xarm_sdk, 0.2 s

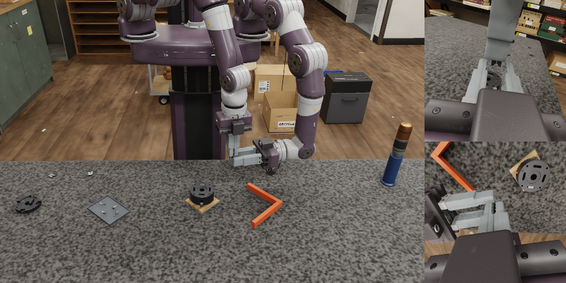R 407 108 177, -1 0 -100, 25 -97 0, 4. L 400 118 145, 25 -97 0, -97 -25 0, 26. Base. Camera 1277 28 748, -85 2 -53, 2 100 0
right.set_servo_cartesian([406.9, 107.7, 177.3, 180.0, 0.3, 14.3])
right.set_gripper_position(38)
left.set_servo_cartesian([400.5, 117.5, 145.1, 109.7, -89.7, -5.4])
left.set_gripper_position(235)
base.move(0.0, 0.0, 0.0)

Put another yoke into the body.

right.set_servo_cartesian([407.3, 105.4, 177.4, 179.9, 0.3, 14.0])
right.set_gripper_position(1)
left.set_servo_cartesian([400.6, 125.9, 145.2, 182.9, -89.8, -78.0])
